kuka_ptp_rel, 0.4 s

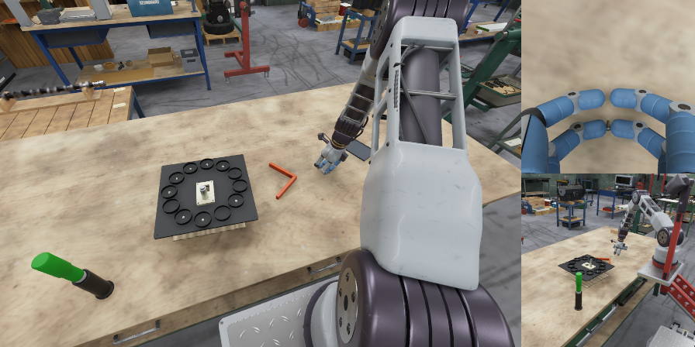R joints 31 59 96 18 21 22, 778 -290 6, 13 5 -99, 34 -94 0, 4, tips 18 -10 130, 18 10 131, -18 10 131, -18 -10 131. Torso joints 475. Base. Head -18 48. Camera 254 166 684, 64 -21 -74, -31 -95 0

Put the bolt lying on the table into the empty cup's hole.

PTP_REL {A1 -0.04, A2 0.49, A3 -0.19, A4 0.23, A5 -0.29, A6 -0.20}
GRIP(4.3)
